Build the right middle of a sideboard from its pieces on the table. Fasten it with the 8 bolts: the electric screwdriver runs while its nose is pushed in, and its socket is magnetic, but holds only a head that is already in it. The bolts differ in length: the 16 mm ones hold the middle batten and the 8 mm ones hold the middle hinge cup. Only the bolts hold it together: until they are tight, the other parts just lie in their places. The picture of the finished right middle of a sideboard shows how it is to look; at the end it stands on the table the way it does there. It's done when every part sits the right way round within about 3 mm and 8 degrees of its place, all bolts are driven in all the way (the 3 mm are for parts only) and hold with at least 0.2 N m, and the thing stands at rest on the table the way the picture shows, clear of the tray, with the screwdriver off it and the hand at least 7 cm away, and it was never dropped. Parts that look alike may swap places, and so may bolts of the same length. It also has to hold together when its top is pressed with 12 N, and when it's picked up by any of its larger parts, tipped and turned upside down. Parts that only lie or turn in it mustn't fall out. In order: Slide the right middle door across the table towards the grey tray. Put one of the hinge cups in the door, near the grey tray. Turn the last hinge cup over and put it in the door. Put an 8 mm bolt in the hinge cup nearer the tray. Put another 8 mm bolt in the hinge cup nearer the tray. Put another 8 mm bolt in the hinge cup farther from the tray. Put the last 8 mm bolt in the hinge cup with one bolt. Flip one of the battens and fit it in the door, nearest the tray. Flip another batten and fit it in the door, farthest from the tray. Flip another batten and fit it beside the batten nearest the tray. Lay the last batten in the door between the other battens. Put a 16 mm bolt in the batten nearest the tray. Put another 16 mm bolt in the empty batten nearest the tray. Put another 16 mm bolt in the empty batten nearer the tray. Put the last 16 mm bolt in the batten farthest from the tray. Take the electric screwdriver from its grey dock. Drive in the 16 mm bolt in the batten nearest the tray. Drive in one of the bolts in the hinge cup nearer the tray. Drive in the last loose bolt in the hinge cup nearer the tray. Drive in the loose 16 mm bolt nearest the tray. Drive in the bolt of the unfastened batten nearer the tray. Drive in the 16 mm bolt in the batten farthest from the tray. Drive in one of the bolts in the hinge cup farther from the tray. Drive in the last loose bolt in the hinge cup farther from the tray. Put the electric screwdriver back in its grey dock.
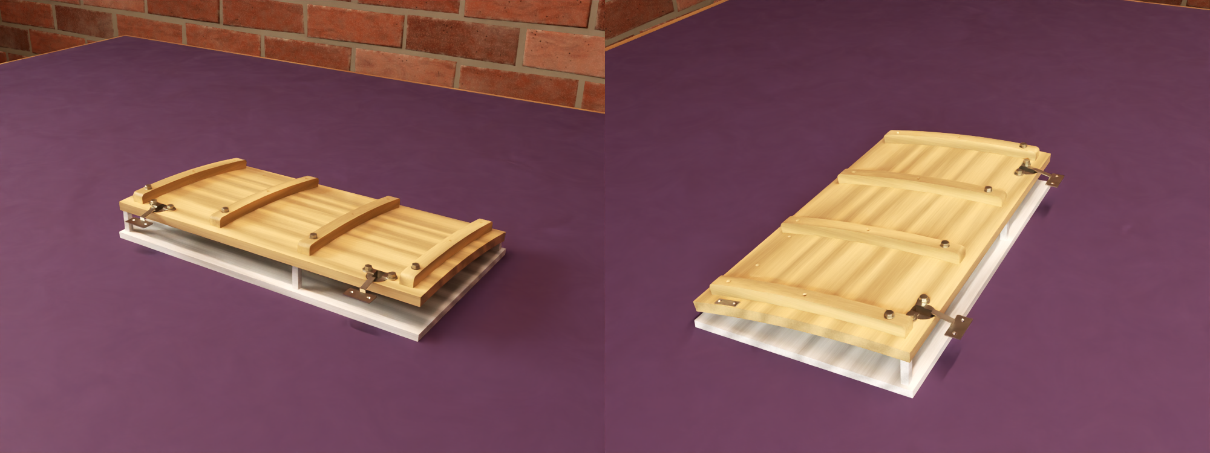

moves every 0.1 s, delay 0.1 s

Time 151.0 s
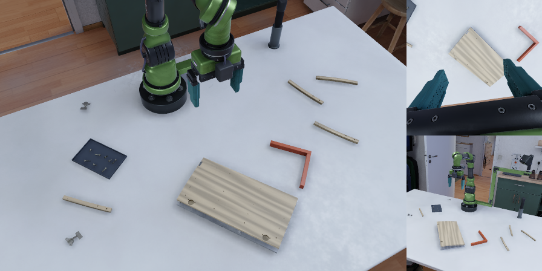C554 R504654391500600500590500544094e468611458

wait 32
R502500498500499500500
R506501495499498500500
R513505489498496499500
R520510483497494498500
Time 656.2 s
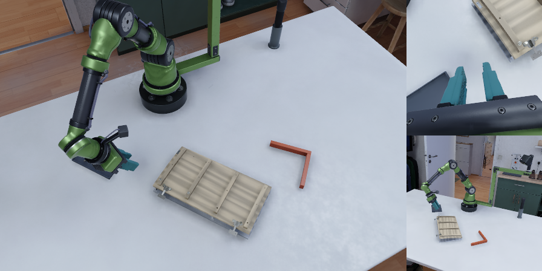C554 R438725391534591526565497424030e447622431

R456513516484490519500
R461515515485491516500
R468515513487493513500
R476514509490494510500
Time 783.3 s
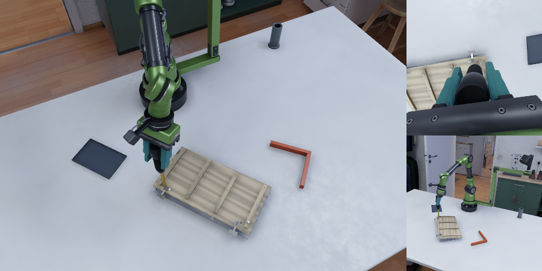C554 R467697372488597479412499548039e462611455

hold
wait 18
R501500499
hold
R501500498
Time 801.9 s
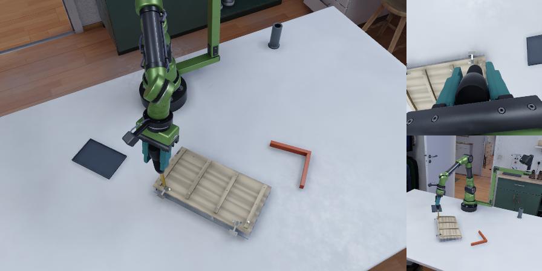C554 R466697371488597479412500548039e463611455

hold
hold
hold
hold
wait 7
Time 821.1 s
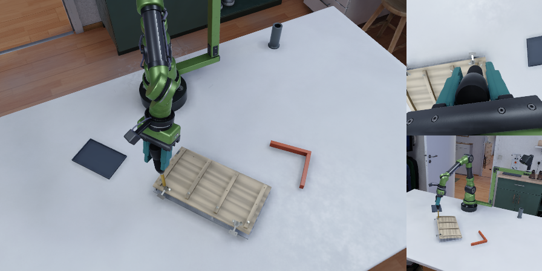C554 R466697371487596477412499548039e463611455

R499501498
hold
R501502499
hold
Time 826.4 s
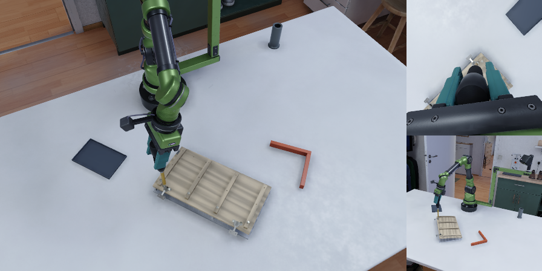C554 R466693372473596493469498595039e466613447

R502500502500539500500
R502500501500538500500
R501501501500538500500
R502501501500539500500
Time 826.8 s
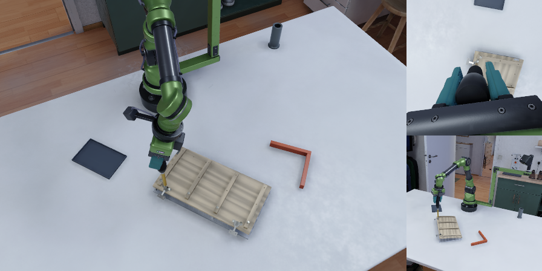C554 R467693372474596509528498596039e470616440

R503502501500538501500
R503502501500534500500
R502502500500529500500
R501502500500521500500
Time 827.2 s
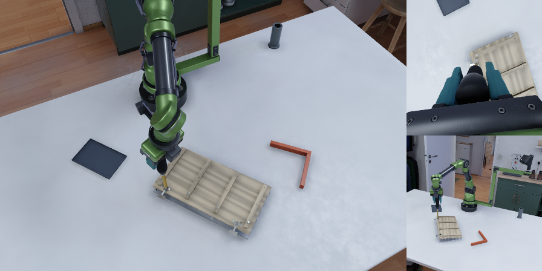C554 R468694373483596522574498567039e471619434

R501502500500514500500
R501501500500507500500
hold
hold
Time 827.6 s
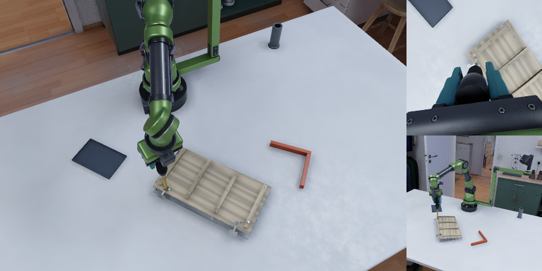C554 R468695373487596525585498552039e471620433

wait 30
R501499501499500501500
R501499503498500501500
R502500505497500502500
R503500507496500503500
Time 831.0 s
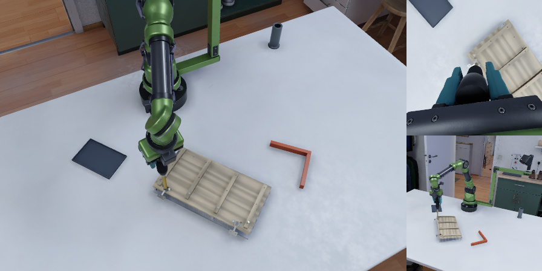C554 R469695374485596523585501553039e471618436

R503500508496500503500
R503499507496500503500
R503500507496500504500
R503500508497500504500
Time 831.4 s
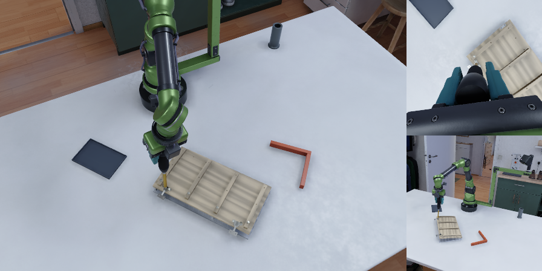C554 R470695377480597516585509552039e471616441

R503500508497500503500
R503500507496500503500
R502501506497500503500
R502501504
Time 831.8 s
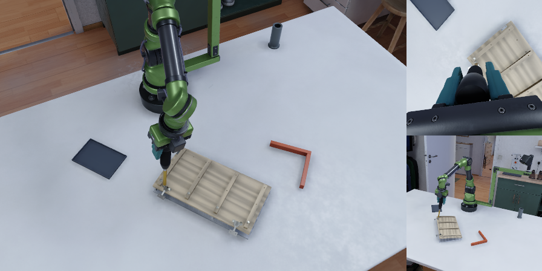C554 R471696380475596511584516551039e471614446

R501501501499500500500
R500501500
R500501500
hold
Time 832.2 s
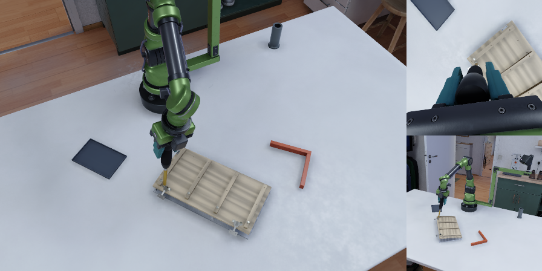C554 R472697381474596510584517551039e471614446

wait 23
R499499500
R499500500
hold
R500501500
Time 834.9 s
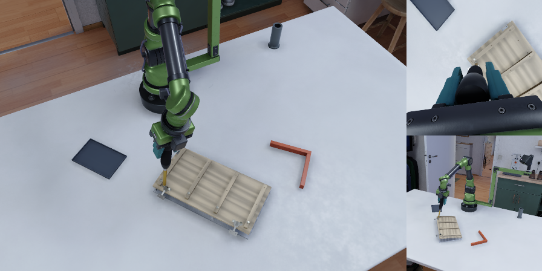C554 R471697381474596510584517551039e471614446

hold
R500501499
hold
hold
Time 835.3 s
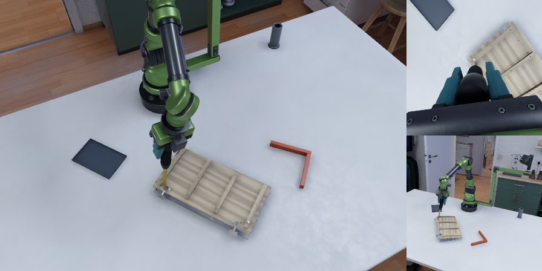C554 R471698381474596511584517551039e471614446

hold
hold
hold
hold
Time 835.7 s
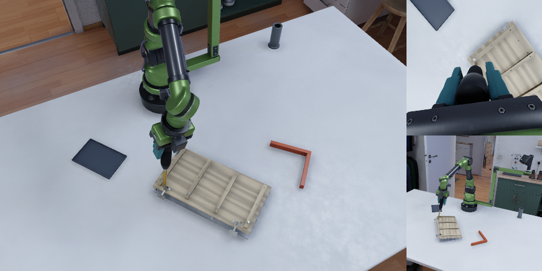C554 R471698381474596511584517551039e471614446

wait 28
R500500500
hold
R500500499
hold
R500500499500498501500
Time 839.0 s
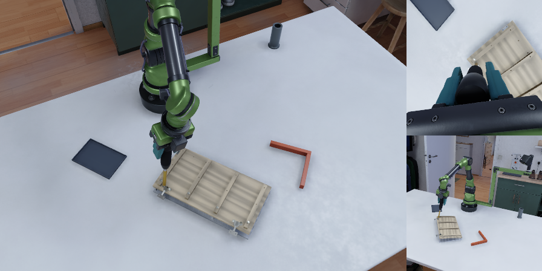C554 R471698381474596511584517551039e471614446

R500501499500492502500
R499501499501485502500
R498500498502482502500
R499500498502482503500
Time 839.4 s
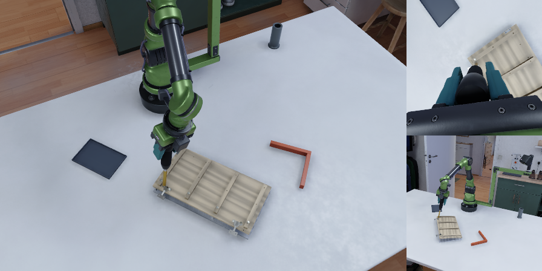C554 R471698380470595508575518564039e471614446

R499501499502482503500
R499501499502482502500
R499500499502482502500
R500500498502482503500
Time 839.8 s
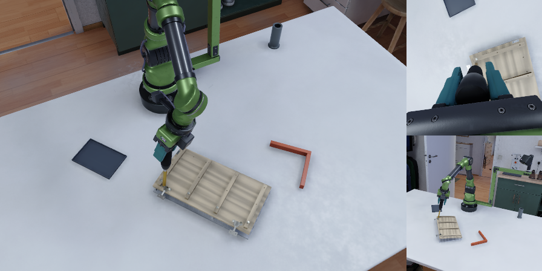C554 R471698380465594503554518582039e471614448

R500499498502482503500
R500499499502484502500
R500499499501491501500
R500499500
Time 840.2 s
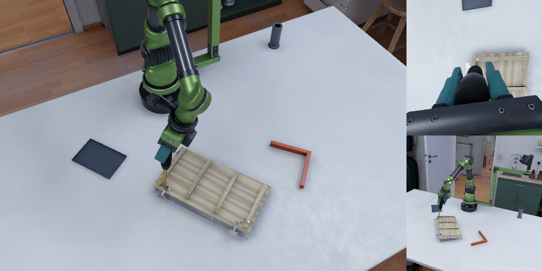C554 R470698379461592497531517594039e471613449

hold
hold
hold
hold
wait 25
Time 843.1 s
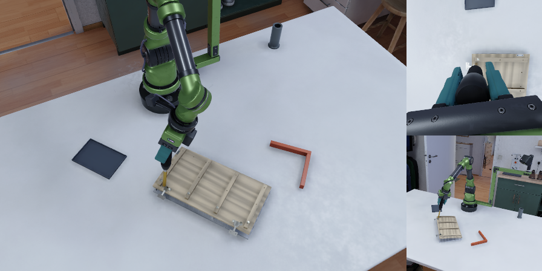C554 R470698379461592496531517594039e471613449

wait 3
R500500500500499500500
R500500499501493501500
R500500499501487502500
R500500499502485502500
R500500498502484502500
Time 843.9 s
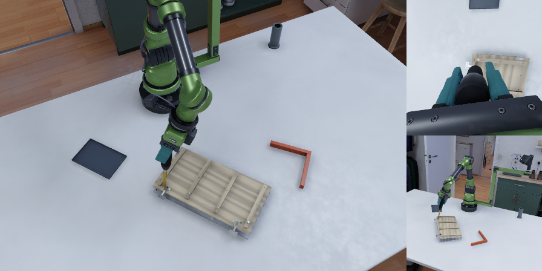C554 R470698379460591493518516597039e470613450

R500500498502484502500
R500500499502485502500
R500500499502485502500
R500500499502485502500
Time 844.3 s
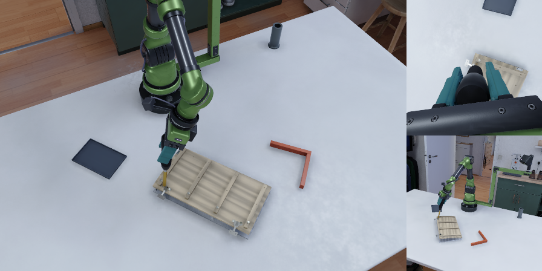C554 R470698378459590486494512599039e469612453

R500500499502485502500
R500500499502484502500
R501500498502484502500
R501500498502485502500
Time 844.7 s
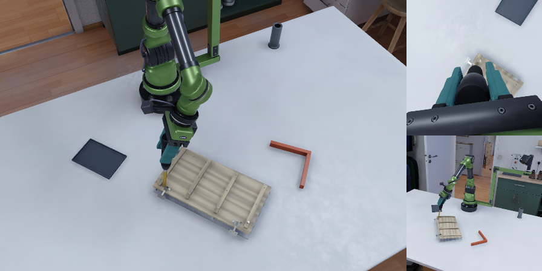C554 R470697378461589479469509595039e468611455

R501500499502485502500
R501500499502485502500
R501500499502485502500
R500500499502484502500
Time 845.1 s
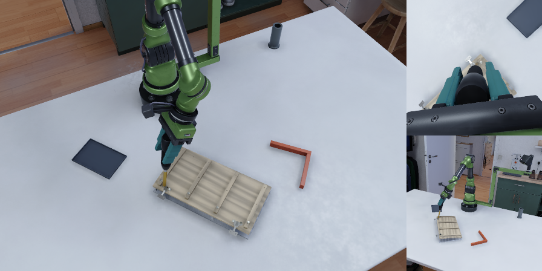C554 R471697377463589473448504585039e467611458

R500500499502485502500
R501500499502485502500
R501500499502485502500
R501500499502486502500
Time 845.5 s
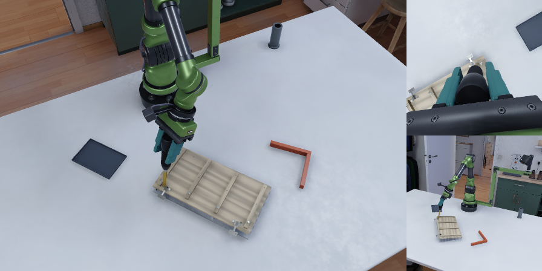C554 R471697377467588467429500570039e465610460

R501500500501491501500
R500500500
R500500500500500500500
hold
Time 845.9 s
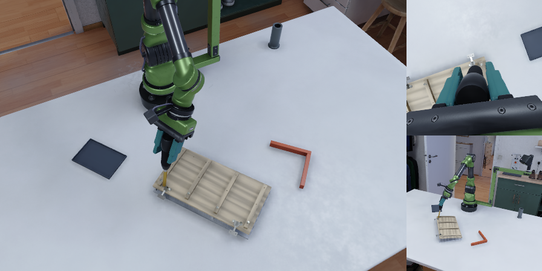C554 R471697377469588465422497562039e465610461

hold
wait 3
R499500498501500499500
R497499497502500498500
R496499496503500497500
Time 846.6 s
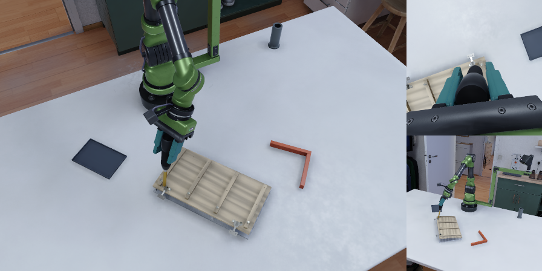C554 R471697376470589466422497562039e465610461

R496499495504500497500
R496499495504500497500
R496499495504500497500
R496499495504500497500
